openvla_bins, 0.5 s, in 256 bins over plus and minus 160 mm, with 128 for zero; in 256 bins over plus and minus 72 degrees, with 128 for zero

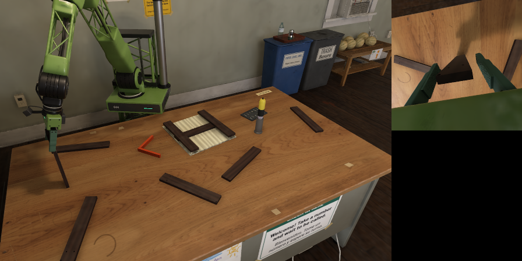R -578 51 1088, -26 89 38, -54 -46 70, 82. Base. Camera 876, -1 -83 -56

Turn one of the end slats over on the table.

130 125 128 113 115 147 219 128 128 128
